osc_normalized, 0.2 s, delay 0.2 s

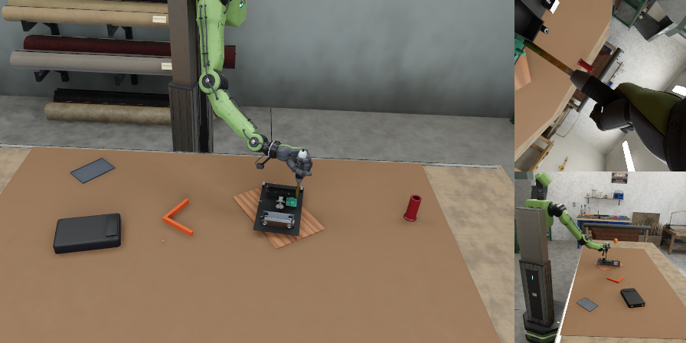R 576 -557 970, 68 -73 -6, 73 68 -3, 0, tips 35 64 103, 20 38 67, 5 37 67, -9 35 60. Base. Camera 772 -1868 1953, -22 77 -60, 95 31 4

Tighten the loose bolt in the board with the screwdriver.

[-0.010, 0.009, 0.002, 0.011, 0.009, -0.005, 1.00, 0.000, 0.000, 0.000, 0.000, 0.000, 0.000, 0.000, 0.000, 0.000, 0.000, 0.000, 0.000, 0.000, 0.000, 0.000]
